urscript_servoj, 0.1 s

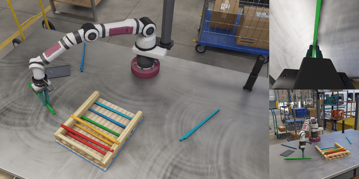R joints 42 72 42 -16 69 54, 445 -388 784, 11 -5 -99, -89 44 -12, 10. Camera 1027 354 1741, -63 -26 -73, -36 93 -2
servoj([0.7327, 1.2633, 0.7271, -0.2865, 1.2112, 0.9501])
rq_move(222)

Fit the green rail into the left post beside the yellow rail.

servoj([0.7106, 1.2054, 0.7806, -0.2914, 1.2171, 0.9671])
rq_move(255)
